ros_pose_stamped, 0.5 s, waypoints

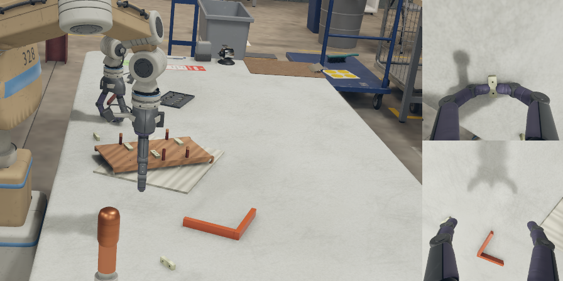R 370 -290 132, 0 0 -100, 0 100 0, 126, tips 0 -74 146, 0 74 147. L 294 368 -2, 0 0 -100, 74 -67 0, 8, tips 0 13 129, 0 -12 129. Base. Camera 319 -1655 739, 13 92 -36, 99 -11 9
right_pose: {position: {x: 0.3702, y: -0.2901, z: 0.1318}, orientation: {x: 0.001, y: -1.000, z: 0.001, w: 0.002}}
right_gripper: {position: 0.1261}
right_thumb: {thumb_x: 0.0000, thumb_y: -0.0744, thumb_z: 0.1461}
right_index: {index_x: 0.0000, index_y: 0.0737, index_z: 0.1467}
left_pose: {position: {x: 0.2938, y: 0.3680, z: -0.0024}, orientation: {x: 0.914, y: 0.406, z: 0.000, w: 0.000}}
left_gripper: {position: 0.0084}
left_thumb: {thumb_x: 0.0000, thumb_y: 0.0132, thumb_z: 0.1289}
left_index: {index_x: 0.0000, index_y: -0.0118, index_z: 0.1291}
base: {forward: 0.0000, left: 0.0000, turn_left: 0.000}

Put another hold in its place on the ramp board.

right_pose: {position: {x: 0.3702, y: -0.2899, z: 0.1320}, orientation: {x: 0.000, y: -1.000, z: 0.002, w: 0.001}}
right_index: {index_x: 0.0000, index_y: 0.0736, index_z: 0.1468}
left_pose: {position: {x: 0.2932, y: 0.3682, z: 0.0376}, orientation: {x: 0.914, y: 0.406, z: 0.000, w: 0.001}}
left_gripper: {position: 0.0000}
left_thumb: {thumb_x: 0.0000, thumb_y: 0.0094, thumb_z: 0.1274}
left_index: {index_x: 0.0000, index_y: -0.0048, index_z: 0.1262}
base: {forward: 0.0000, left: 0.0003, turn_left: 0.000}
